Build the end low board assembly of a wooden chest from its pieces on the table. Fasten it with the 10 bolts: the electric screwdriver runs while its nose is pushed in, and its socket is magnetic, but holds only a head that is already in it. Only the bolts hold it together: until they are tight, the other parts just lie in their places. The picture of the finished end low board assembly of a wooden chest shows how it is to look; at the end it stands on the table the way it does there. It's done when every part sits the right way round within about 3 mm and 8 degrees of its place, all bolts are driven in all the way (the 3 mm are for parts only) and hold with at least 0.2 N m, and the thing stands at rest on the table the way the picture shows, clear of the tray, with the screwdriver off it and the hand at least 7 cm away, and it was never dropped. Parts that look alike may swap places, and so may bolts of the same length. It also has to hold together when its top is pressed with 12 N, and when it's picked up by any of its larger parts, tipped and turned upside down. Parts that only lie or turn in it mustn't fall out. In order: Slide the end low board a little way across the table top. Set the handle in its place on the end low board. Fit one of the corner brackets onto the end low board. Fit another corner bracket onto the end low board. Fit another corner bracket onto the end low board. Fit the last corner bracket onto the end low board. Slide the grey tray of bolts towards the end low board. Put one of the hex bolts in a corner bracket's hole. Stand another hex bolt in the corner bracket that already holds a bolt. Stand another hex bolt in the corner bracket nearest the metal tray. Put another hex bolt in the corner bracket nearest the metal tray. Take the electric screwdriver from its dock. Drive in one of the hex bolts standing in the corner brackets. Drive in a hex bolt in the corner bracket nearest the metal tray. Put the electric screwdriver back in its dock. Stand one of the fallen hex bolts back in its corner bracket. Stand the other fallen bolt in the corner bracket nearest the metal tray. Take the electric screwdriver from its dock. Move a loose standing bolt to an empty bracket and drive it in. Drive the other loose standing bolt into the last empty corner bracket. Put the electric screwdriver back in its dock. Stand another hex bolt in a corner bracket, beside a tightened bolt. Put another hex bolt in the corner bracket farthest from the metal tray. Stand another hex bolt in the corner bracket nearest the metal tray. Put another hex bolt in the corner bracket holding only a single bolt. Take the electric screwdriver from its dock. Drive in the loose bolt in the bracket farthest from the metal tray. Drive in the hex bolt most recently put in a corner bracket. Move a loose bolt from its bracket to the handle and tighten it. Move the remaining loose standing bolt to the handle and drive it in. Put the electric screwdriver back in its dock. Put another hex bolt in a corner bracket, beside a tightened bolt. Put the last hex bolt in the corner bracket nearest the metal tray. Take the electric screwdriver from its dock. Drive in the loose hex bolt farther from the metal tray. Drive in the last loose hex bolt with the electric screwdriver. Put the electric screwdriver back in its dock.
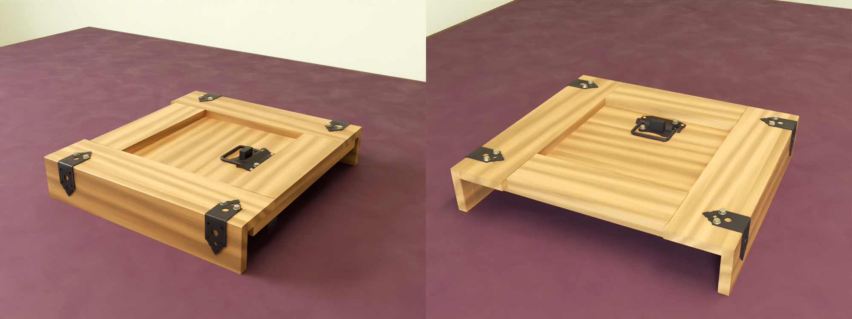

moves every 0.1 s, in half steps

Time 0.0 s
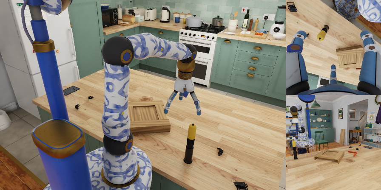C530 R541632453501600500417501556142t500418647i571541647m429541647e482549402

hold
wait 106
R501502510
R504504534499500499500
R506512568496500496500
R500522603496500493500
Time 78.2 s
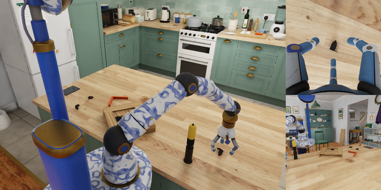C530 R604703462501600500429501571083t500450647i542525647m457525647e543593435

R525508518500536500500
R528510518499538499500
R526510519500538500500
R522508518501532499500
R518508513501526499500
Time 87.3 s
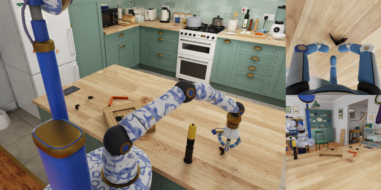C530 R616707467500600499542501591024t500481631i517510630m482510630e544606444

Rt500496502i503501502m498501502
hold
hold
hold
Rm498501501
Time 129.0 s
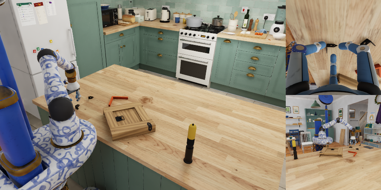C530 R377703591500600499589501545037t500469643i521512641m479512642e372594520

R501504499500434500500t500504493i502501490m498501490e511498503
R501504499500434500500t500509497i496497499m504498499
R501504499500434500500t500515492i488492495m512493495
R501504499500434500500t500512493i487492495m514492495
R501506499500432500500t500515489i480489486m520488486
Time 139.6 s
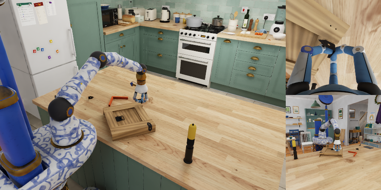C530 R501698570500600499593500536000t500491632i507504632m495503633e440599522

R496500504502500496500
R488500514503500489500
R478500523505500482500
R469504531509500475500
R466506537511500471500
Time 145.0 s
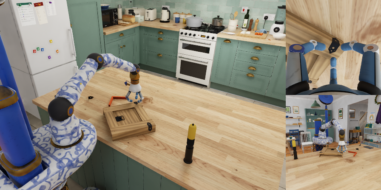C530 R490702581500600500593500536044t500470633i526515633m474515633e434603526

hold
hold
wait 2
R501498499500496500500
R509498497500488500500
R516498494500480500500
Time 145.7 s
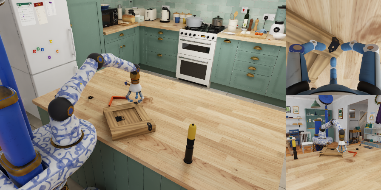C530 R491702581500600500592500539044t500470633i526515633m474515633e435603526

R523496490500472500500
R527494488500466500500
R529494487500462500500
R532494487500462500500
R526494490500466500500
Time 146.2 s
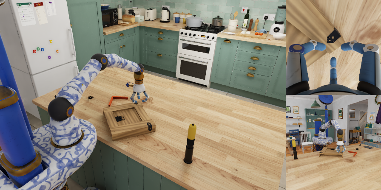C530 R497700579500600500576500566044t500470633i526515633m474515633e441603523

R522496491500472500500
R514496495500480500500
R510498496500486500500
hold
R503500500500498500500
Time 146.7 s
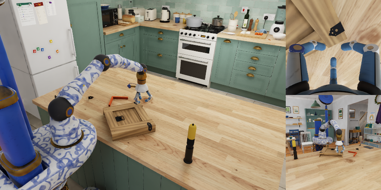C530 R500700578500600500563500578044t500470633i526515633m474515633e444603522

hold
hold
hold
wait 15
R500494500
R499480499
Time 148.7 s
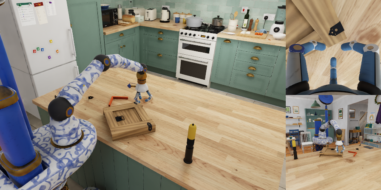C530 R500699578500600500563500578044t500470633i526515633m474515633e444604522

R499470499
R499476499
hold
hold
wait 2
B500501500
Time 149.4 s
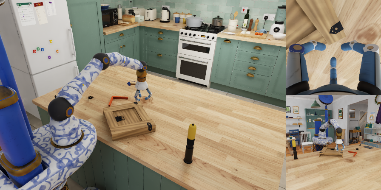C530 R500695578500600500563500578044t500470633i526515633m474515633e443601521

B500509500
B500519500
B501526500
B501523500
B500513500
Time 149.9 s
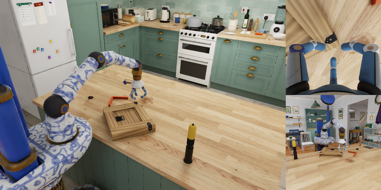C530 R492695584500600500563500578044t500470633i526515633m474515633e436601527

hold
hold
hold
hold
hold
hold
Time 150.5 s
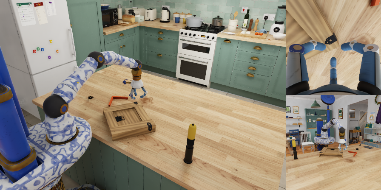C530 R492695584500600500563500578044t500470633i526515633m474515633e435601527

hold
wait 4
R513506491
R529514478
R536520472
R534518474
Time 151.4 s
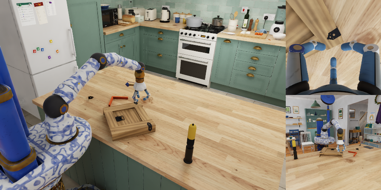C530 R498698580500600500563500578044t500470633i526515633m474515633e439603526

R523512484
R510504493
hold
hold
R500500500
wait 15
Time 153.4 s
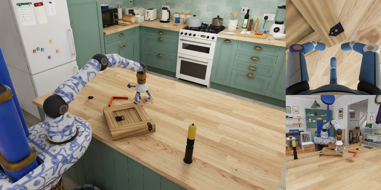C530 R500699578500600500563500578044t500470633i526515633m474515633e441604525

R497500500499500499500
R484504506492500497500
R470508512483500494500
R460510515476500492500
R458510517476500492500
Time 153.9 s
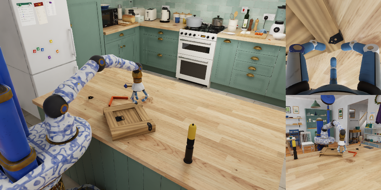C530 R494701580505599487563507577044t500470633i526515633m474515633e436607530

R466510513479500492500
R476510509485500495500
R487510504492500497500
R496514498
R500516497
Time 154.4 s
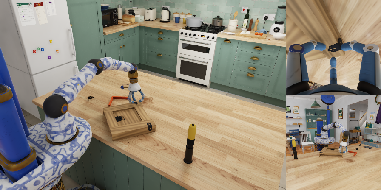C530 R490705581508597478563512576044t500470633i526515633m474515633e432614534

R502516496
hold
hold
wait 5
R500500497
hold
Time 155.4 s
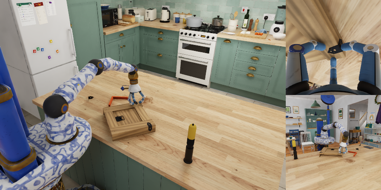C530 R490706580508597478563512576044t500470633i526515633m474515633e432614534

hold
R501498499
hold
R502500496
R502500496
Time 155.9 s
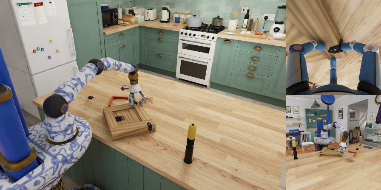C530 R490706580508597478563512576044t500470633i526515633m474515633e432614534

hold
R500498497
R502500496
hold
R500500500
hold
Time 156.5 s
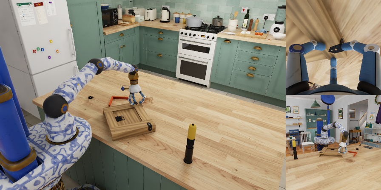C530 R490706579508597478563512576045t500470633i527515633m474515633e432613534

hold
Ri498499500
hold
hold
hold
hold
Ri498499499
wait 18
R500498500
R498498504
R497494506
R497484506
R498472504i501500500
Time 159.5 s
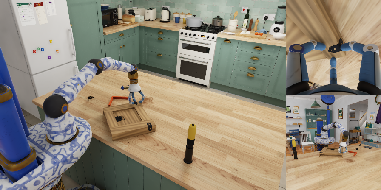C530 R490705580508597478563512576043t500470633i525514632m474515633e432613534

R500466503
R499472501
R499486501
hold
hold
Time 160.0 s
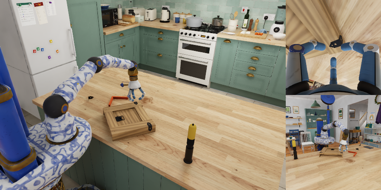C530 R490699581508597478563512576044t500470633i526514632m474515633e431611533

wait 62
Ri501501500
R490492504
R474482510501500501500
R450482519504500502500t500498501i502501501m498501501
R427494527506500503500t500499500i500500501m499500500
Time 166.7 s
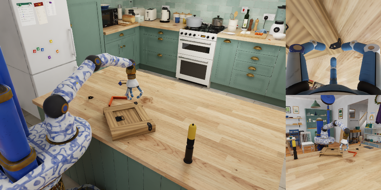C530 R484697583507598479563512577045t500469633i527515632m474515633e428607533

R412500532506500503500t500497501i503502503m496502503
R405502533504500502500i501501501m499501501
R405500536504500502500t500495505i504503505m496503505
R404500537506500503500t500497504i501501501m499501501
R407502537506500503500t500496505i504502505m495502505
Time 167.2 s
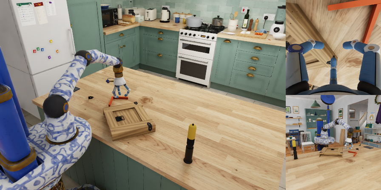C530 R459697593506599484563509577055t500464637i530518637m470518637e414601535

R407502537507500502500t500499502i500499500m500499500
R405502536507500502500t500496504i505502506m495502506
R402502536506500503500t500498503i501500501m500500501e450500505
R405502536506500503500t500497504i504503506m496503506
R408502536506500503500t500500501i500501501m500501501
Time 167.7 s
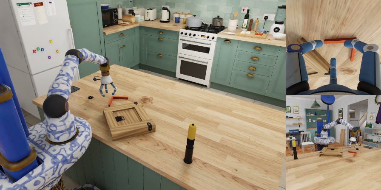C530 R434698603504599489563506578062t500460642i534519641m466519641e401601537

R407502535507500505500t500497504i504503506m496503506
R407504535507500505500t500498501i501500501m499500501
R407504535507500502500t500494503i504502503m496502503
R407502535507500502500t500498501i501500501m499500501
R408500533506500503500t500494502i505503502m495503502
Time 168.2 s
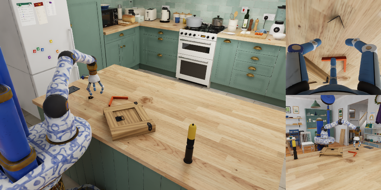C530 R408699613502600495563502578073t500455646i538522646m462522646e391604538

R410500532506500503500t500500501i500500501m500500501
R420502528506500503500t500495500i504503500m496503500
R434502523506500503500i503502500m497502500
R457510515
R478518509
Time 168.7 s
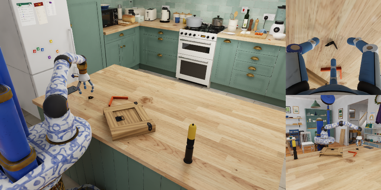C530 R390699620500600499563501578082t500451646i542524646m458524647e384610539

R493516504
R499508501
hold
hold
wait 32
Rt500501500i499499500m501499500
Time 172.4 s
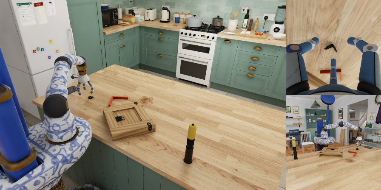C530 R388702620500600499563501578083t500450646i543525647m457525647e384612539

R503500500500506500500t500503500i496497500m504497500
R506502497500516500500t500510499i488493498m512493498
R509506497500528500500t500520497i476486494m524486494
R510506496500538500500t500530492i465480486m535480486
R513508493500548500500t500526491i471483485m529483485
